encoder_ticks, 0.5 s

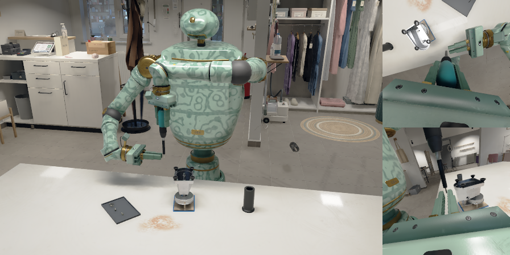R joints 10 42 -28 97 154 -76 99, 364 -126 148, 0 100 -1, 100 0 3, 8. L joints 105 -5 -90 91 133 -107 101, 364 -104 295, 0 0 -100, -50 -87 0, 34. Torso joints 342. Base. Camera 1554 244 735, -92 -18 -35, -19 98 0
2165,2523,1726,3148,3804,1181,3176,8,3246,1992,1018,3088,3559,826,3194,34,342,0,0,2048

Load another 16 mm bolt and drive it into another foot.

2177,2526,1789,3134,3730,1112,2992,9,3253,2025,1024,3094,3572,814,3173,24,342,0,0,2048
